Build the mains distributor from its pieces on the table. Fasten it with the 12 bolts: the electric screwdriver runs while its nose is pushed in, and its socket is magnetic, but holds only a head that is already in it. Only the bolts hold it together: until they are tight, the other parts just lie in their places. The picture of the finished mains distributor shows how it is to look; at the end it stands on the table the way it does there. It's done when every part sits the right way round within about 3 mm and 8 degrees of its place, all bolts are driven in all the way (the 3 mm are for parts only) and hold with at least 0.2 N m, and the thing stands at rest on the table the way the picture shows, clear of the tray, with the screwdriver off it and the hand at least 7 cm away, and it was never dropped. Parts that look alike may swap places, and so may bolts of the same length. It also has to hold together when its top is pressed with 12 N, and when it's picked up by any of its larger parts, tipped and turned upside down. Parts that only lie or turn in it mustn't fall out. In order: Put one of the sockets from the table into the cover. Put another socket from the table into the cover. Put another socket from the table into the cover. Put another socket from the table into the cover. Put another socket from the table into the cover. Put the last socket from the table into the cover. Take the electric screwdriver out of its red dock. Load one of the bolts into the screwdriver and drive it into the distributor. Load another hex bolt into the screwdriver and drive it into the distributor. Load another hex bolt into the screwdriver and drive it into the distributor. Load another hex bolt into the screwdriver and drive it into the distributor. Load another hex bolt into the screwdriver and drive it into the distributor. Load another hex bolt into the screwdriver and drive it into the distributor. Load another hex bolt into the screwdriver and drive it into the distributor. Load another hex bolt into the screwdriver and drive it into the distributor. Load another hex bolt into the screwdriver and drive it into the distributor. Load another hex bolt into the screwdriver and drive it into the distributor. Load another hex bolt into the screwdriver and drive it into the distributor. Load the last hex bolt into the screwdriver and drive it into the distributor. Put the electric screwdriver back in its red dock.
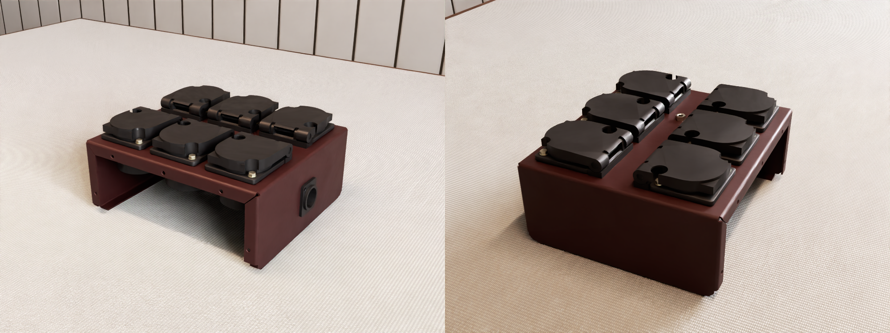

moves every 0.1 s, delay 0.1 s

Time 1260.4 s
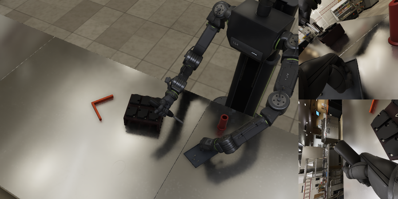C550 R512774465494475403424564488000t530555586i517530559m505528559r493525556l482525553e562790576 L572830454507599511582500443000t515468590i516453592m505464562r491466556l482467550e645761471

Lt500497500
Lt500500499i500501499
Lt501497498i501503498m501499499r500500498l500500498
Lm501500498
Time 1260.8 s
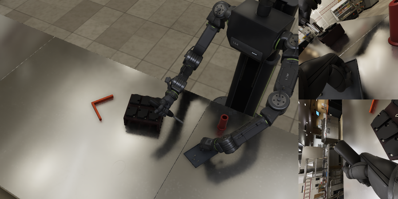C550 R512774465494475403424564488000t530555586i517530559m505528559r493525556l482525553e562790576 L572830454507599511582500443000t514467590i516455591m505464562r491466556l482467550e645761471

Li501504498m500500497r500500497
Ll500500498
Lm500500497r500500498
Rt498505497 Lr500499498l500500498
L501499502l500499498
